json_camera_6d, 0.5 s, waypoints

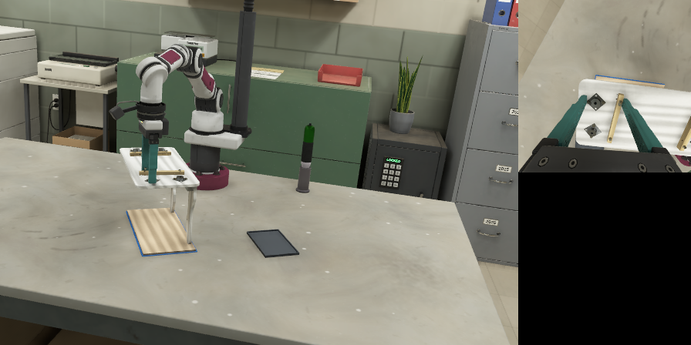R -268 1 1376, -9 94 31, -39 -32 86, 66. Camera 669, 9 -94 -32
{"arm": {"position": [-0.268, 0.001, 1.376], "rotation": [-0.918, 0.042, -0.395, -0.386, -0.325, 0.863], "gripper": 0.066}}

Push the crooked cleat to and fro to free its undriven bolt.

{"arm": {"position": [-0.268, 0.002, 1.377], "rotation": [-0.914, 0.045, -0.403, -0.395, -0.328, 0.858], "gripper": 0.062}}
